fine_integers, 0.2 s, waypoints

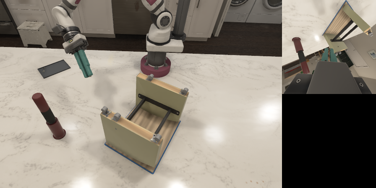R 304 -283 199, 68 42 -60, -8 85 52, 6. Camera 796 -96 610, -69 2 -72, -1 100 4
30431,-28263,19899,1663,22961,6769,598

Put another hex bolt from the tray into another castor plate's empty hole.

34541,-24577,21174,225,21694,6623,0
